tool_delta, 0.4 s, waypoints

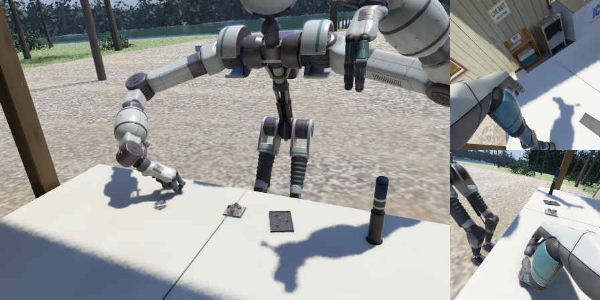R -274 676 1184, 16 93 33, 90 0 -44, 1, tips 24 43 132, 27 74 134, 9 55 79. L 319 167 798, 0 100 0, 43 0 90, 119, tips 21 14 152, 30 -130 154, 6 -130 154. Base. Camera 675, -3 39 92, 100 8 0

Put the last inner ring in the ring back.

R501500497500497500499t500505499i501495498m500500500 L500500500 B500500500
